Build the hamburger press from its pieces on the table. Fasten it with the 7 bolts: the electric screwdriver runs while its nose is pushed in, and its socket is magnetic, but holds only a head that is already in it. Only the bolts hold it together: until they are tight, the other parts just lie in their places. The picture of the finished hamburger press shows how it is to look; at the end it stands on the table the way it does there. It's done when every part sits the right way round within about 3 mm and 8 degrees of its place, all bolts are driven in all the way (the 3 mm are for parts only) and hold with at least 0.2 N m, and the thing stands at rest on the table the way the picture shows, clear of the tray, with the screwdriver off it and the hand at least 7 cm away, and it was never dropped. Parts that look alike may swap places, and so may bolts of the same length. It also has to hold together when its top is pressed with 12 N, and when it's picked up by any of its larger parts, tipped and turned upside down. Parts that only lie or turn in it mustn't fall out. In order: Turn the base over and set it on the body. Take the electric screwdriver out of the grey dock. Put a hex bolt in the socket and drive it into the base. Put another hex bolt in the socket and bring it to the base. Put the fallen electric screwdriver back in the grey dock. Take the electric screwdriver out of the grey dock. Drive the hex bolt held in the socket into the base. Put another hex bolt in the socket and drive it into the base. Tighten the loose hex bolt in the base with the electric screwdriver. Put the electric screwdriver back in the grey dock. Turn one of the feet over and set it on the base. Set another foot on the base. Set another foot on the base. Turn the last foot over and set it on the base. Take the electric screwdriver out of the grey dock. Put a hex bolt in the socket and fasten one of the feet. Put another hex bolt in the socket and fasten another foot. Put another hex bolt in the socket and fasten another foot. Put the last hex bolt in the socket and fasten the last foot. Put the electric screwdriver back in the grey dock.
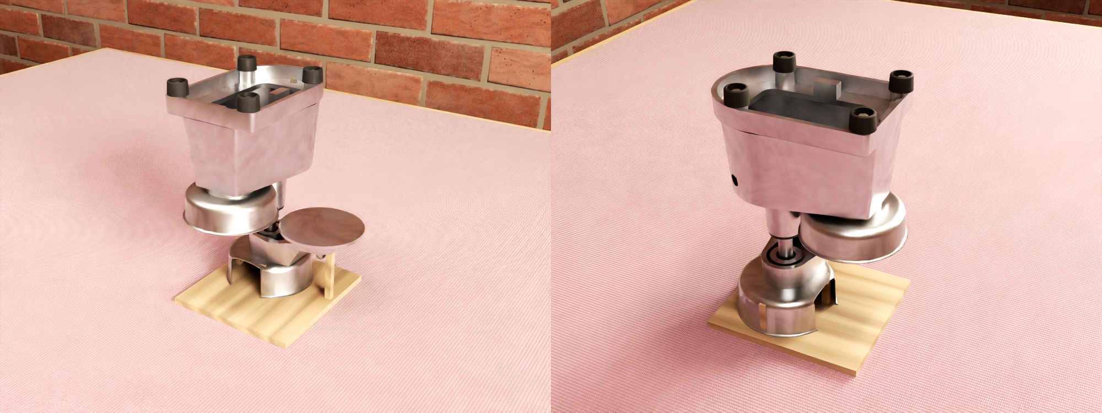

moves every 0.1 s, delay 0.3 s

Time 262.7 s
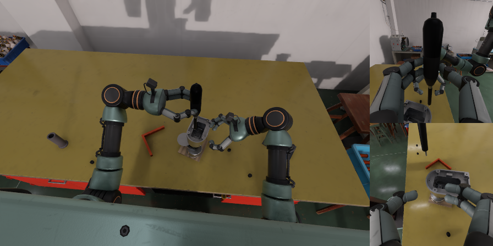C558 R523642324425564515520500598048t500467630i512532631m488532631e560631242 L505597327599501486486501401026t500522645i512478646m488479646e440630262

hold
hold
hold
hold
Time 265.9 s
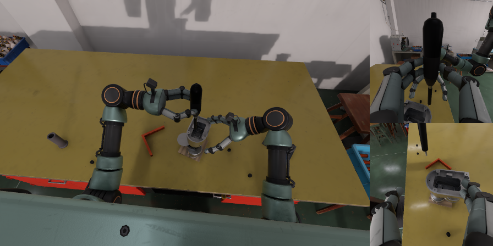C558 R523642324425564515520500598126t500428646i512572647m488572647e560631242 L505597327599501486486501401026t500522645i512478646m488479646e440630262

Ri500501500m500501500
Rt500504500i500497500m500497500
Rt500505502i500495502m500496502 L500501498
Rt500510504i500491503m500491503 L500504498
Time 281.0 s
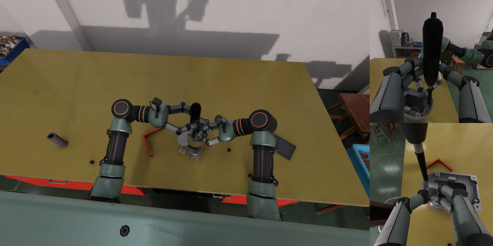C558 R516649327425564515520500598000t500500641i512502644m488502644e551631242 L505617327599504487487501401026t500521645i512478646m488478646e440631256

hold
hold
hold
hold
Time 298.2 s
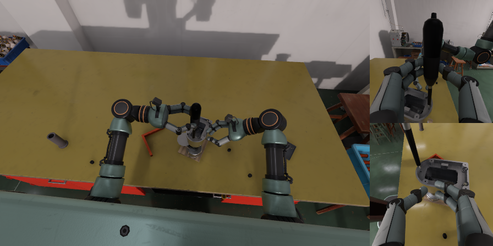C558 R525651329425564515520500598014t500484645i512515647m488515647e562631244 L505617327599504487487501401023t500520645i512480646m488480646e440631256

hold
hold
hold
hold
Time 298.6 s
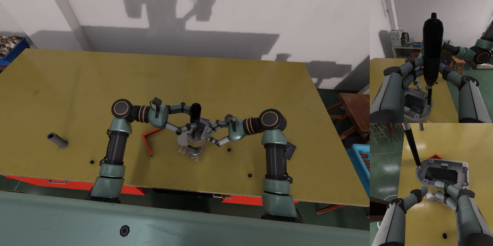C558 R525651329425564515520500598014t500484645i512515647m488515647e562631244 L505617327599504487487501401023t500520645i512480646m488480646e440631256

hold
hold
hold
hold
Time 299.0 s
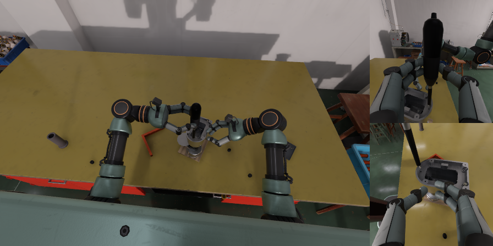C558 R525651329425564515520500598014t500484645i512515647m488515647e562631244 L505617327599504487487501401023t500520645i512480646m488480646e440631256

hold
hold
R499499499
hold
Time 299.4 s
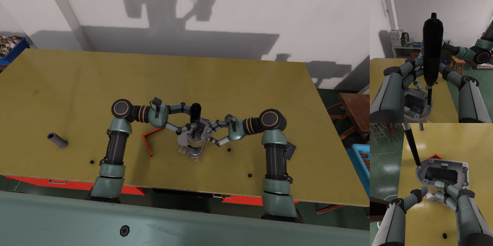C558 R525651329425564515520500598014t500484645i512515647m488515647e562631244 L505617327599504487487501401023t500520645i512480646m488480646e440631256

R499499500
hold
hold
hold
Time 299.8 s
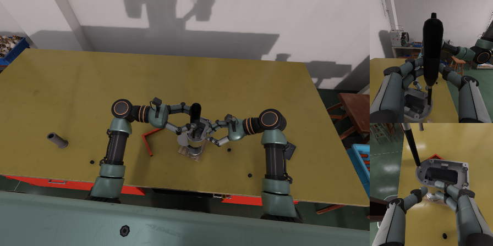C558 R525651329425564515520500598014t500484645i512515647m488515647e562631244 L505617327599504487487501401023t500520645i512480646m488480646e440631256

hold
hold
hold
hold
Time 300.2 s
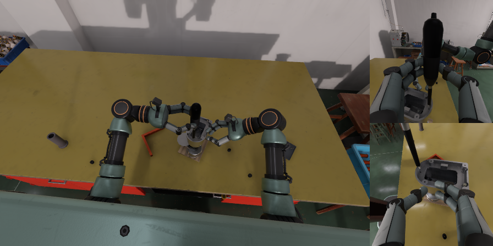C558 R525651329425564515520500598014t500484645i512515647m488515647e562631244 L505617327599504487487501401023t500520645i512480646m488480646e440631256

hold
hold
hold
hold
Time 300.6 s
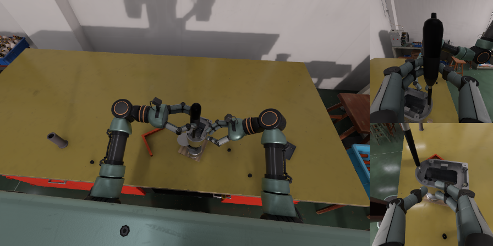C558 R525651329425564515520500598014t500484645i512515647m488515647e562631244 L505617327599504487487501401023t500520645i512480646m488480646e440631256

hold
hold
hold
hold
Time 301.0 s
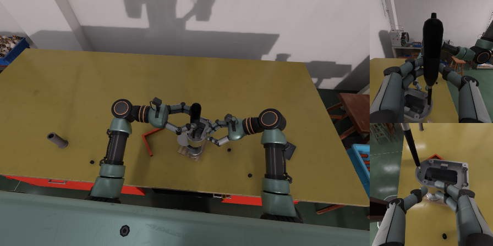C558 R525651329425564515520500598014t500484645i512515647m488515647e562631244 L505617327599504487487501401023t500520645i512480646m488480646e440631256

hold
hold
hold
hold
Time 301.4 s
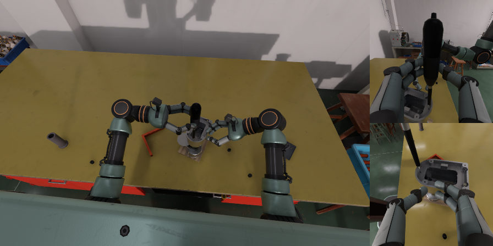C558 R525651329425564515520500598014t500484645i512515647m488515647e562631244 L505617327599504487487501401023t500520645i512480646m488480646e440631256

hold
hold
hold
R500499499
hold
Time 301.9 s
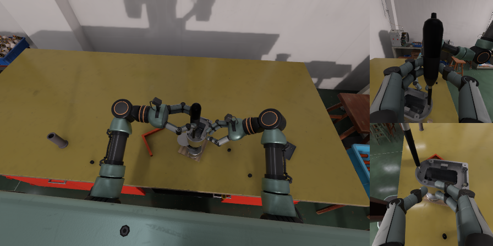C558 R525651329425564515520500598014t500484645i512515647m488515647e562631244 L505617327599504487487501401023t500520645i512480646m488480646e440631256

hold
hold
hold
hold
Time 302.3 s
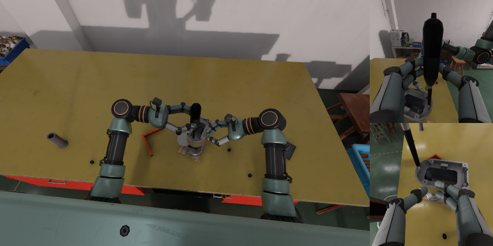C558 R525651329425564515520500598014t500484645i512515647m488515647e562631244 L505617327599504487487501401023t500520645i512480646m488480646e440631256

hold
hold
hold
hold
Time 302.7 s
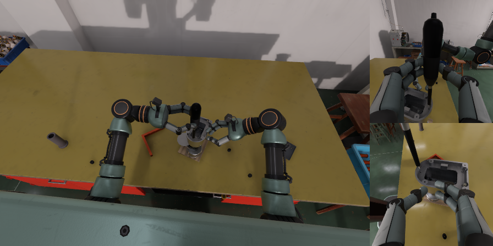C558 R525651329425564515520500598014t500484645i512515647m488515647e562631244 L505617327599504487487501401023t500520645i512480646m488480646e440631256

hold
hold
hold
hold
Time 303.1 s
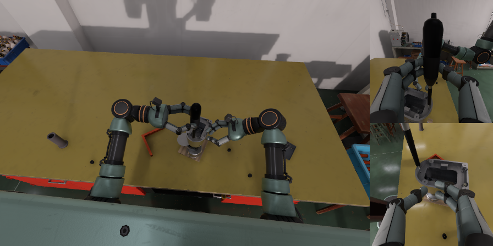C558 R525651329425564515520500598014t500484645i512515647m488515647e562631244 L505617327599504487487501401023t500520645i512480646m488480646e440631256

hold
hold
R499499499
hold
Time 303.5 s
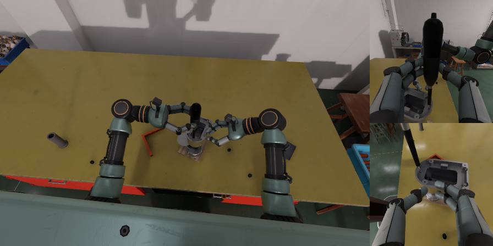C558 R525651329425564515520500598014t500484645i512515647m488515647e562631244 L505617327599504487487501401023t500520645i512480646m488480646e440631256

R499498499
hold
R499499499
hold
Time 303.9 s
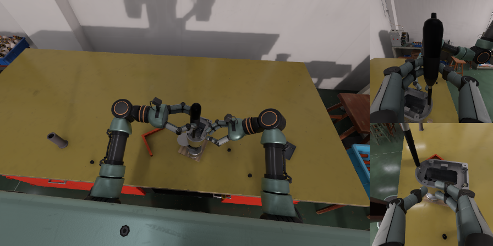C558 R525651329424564515520500598014t500484645i512515647m488515647e562631244 L505617327599504487487501401023t500520645i512480646m488480646e440631256

hold
hold
hold
hold
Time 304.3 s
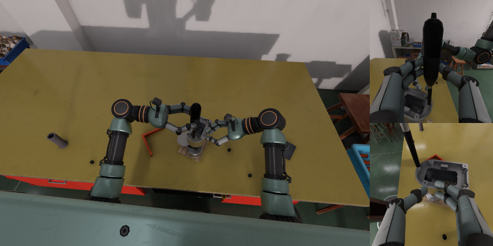C558 R524651329424564515520500598014t500484645i512515647m488515647e561631244 L505617327599504487487501401023t500520645i512480646m488480646e440631256

hold
hold
hold
hold
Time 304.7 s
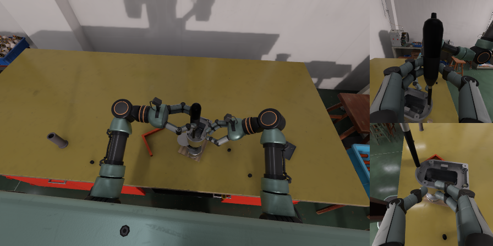C558 R524651329424564515520500598014t500484645i512515647m488515647e561631244 L505617327599504487487501401023t500520645i512480646m488480646e440631256

hold
hold
hold
hold
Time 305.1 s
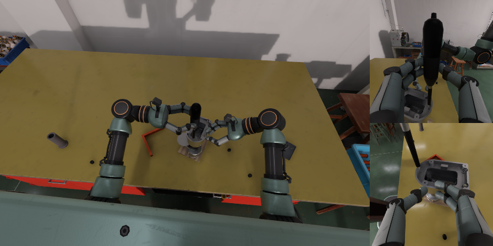C558 R524651329425564515520500598014t500484645i512515647m488515647e561631244 L505617327599504487487501401023t500520645i512480646m488480646e440631256

hold
hold
hold
hold
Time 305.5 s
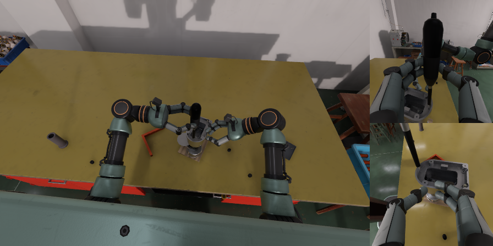C558 R524651329425564515520500598014t500484645i512515647m488515647e561631244 L505617327599504487487501401023t500520645i512480646m488480646e440631256

hold
R499499500
hold
hold
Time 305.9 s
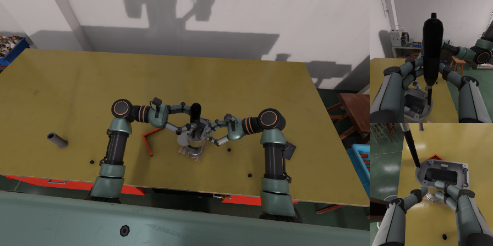C558 R524651329425564515520500598014t500484645i512515647m488515647e561631244 L505617327599504487487501401023t500520645i512480646m488480646e440631256

hold
hold
hold
hold
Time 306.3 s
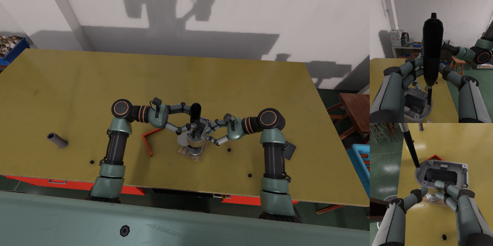C558 R524651330424564515520500598014t500484645i512515647m488515646e561631244 L505617327599504487487501401023t500520645i512480646m488480646e440631256

hold
hold
hold
hold
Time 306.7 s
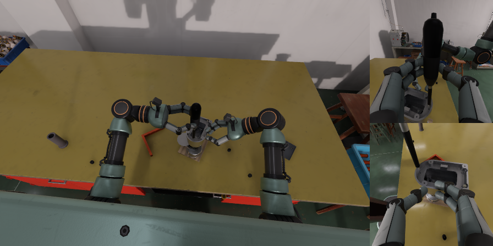C558 R524651330425564515520500598014t500484645i512515647m488515646e561631244 L505617327599504487487501401023t500520645i512480646m488480646e440631256

hold
hold
hold
hold
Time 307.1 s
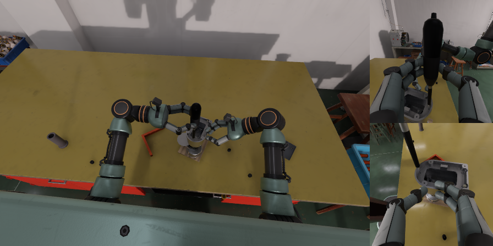C558 R524651330425564515520500598014t500484645i512515647m488515646e561631244 L505617327599504487487501401023t500520645i512480646m488480646e440631256

hold
hold
hold
hold
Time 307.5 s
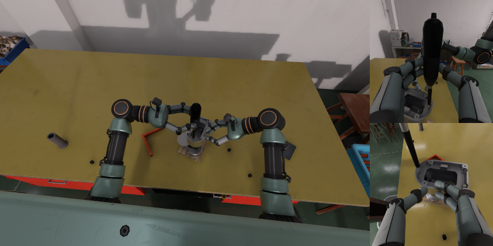C558 R524651330425564515520500598014t500484645i512515647m488515646e561631244 L505617327599504487487501401023t500520645i512480646m488480646e440631256

hold
R499498499
hold
hold
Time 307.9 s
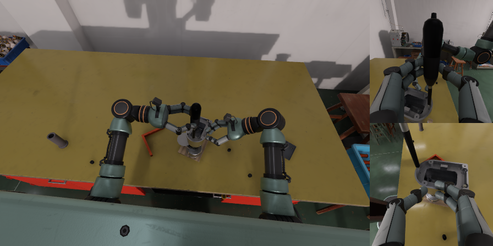C558 R524651330425564515520500598014t500484645i512515647m488515646e561631244 L505617327599504487487501401023t500520645i512480646m488480646e440631256

hold
hold
hold
hold
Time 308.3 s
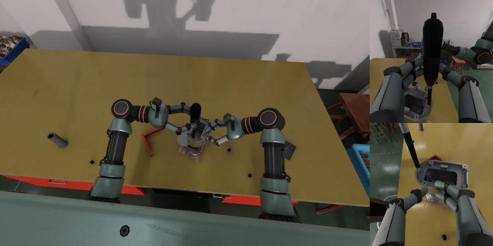C558 R524651330425564515520500598014t500484645i512515647m488515646e561631244 L505617327599504487487501401023t500520645i512480646m488480646e440631256

hold
hold
hold
hold
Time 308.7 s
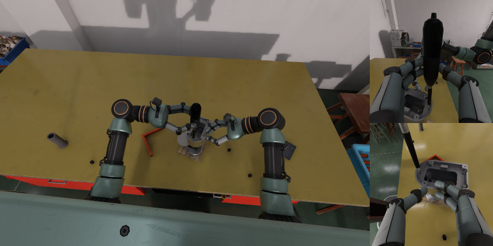C558 R524651330425564515520500598014t500484645i512515647m488515646e561631244 L505617327599504487487501401023t500520645i512480646m488480646e440631256

hold
hold
hold
hold
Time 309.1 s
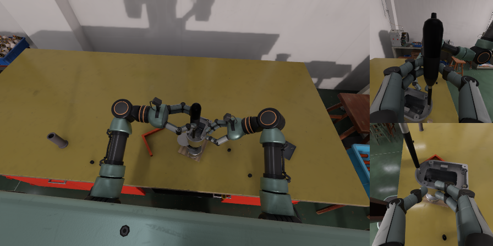C558 R524651330424564515520500598014t500484645i512515647m488515646e561631244 L505617327599504487487501401023t500520645i512480646m488480646e440631256

hold
hold
hold
hold
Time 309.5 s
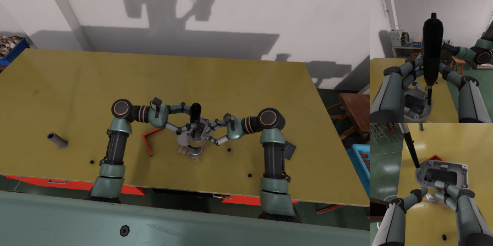C558 R524651330425564515520500598014t500484645i512515647m488515647e561631244 L505617327599504487487501401023t500520645i512480646m488480646e440631256

hold
hold
hold
hold
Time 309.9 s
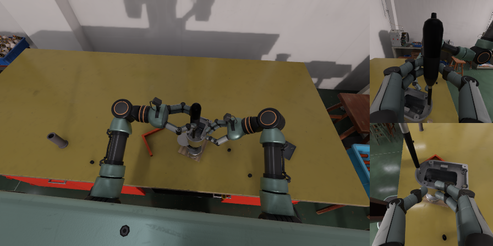C558 R524651330425564515520500598014t500484645i512515647m488515647e561631244 L505617327599504487487501401023t500520645i512480646m488480646e440631256

hold
hold
hold
hold
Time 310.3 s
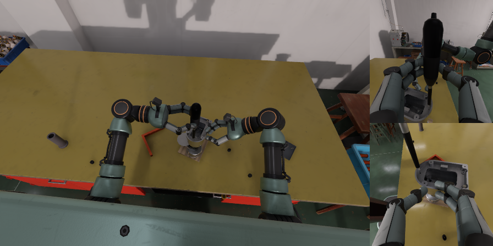C558 R524651330425564515520500598014t500484645i512515647m488515647e561631244 L505617327599504487487501401023t500520645i512480646m488480646e440631256

hold
hold
hold
hold
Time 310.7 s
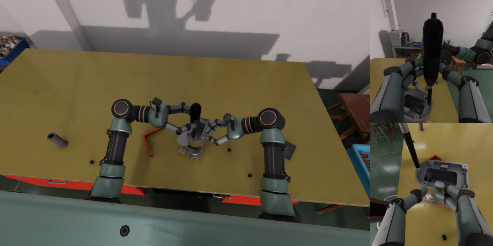C558 R524651330425564515520500598014t500484645i512515647m488515647e561631244 L505617327599504487487501401023t500520645i512480646m488480646e440631256

hold
hold
hold
hold
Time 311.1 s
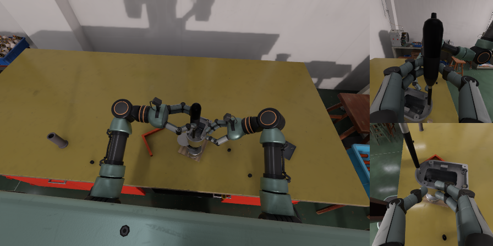C558 R524651330425564515520500598014t500484645i512515647m488515647e561631244 L505617327599504487487501401023t500520645i512480646m488480646e440631256

hold
hold
hold
hold
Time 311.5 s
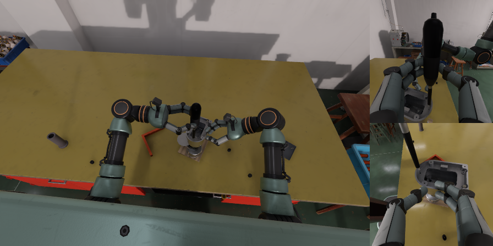C558 R524651330425564515520500598014t500484645i512515647m488515647e561631244 L505617327599504487487501401023t500520645i512480646m488480646e440631256

hold
hold
hold
hold
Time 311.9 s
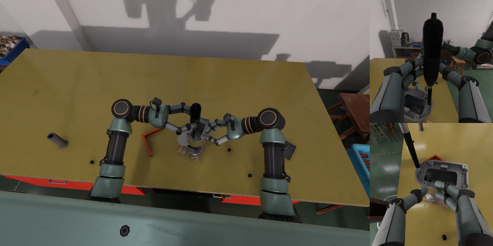C558 R524651330425564515520500598014t500484645i512515647m488515647e561631244 L505617327599504487487501401023t500520645i512480646m488480646e440631256

hold
R501499498
R503497497
R503496497
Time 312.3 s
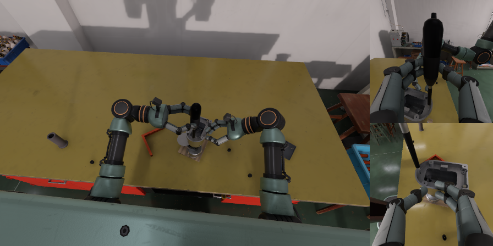C558 R524651330425564515520500598014t500484645i512515647m488515647e561631244 L505617327599504487487501401023t500520645i512480646m488480646e440631256

R502493496
R500491496
R497491495
R494492494
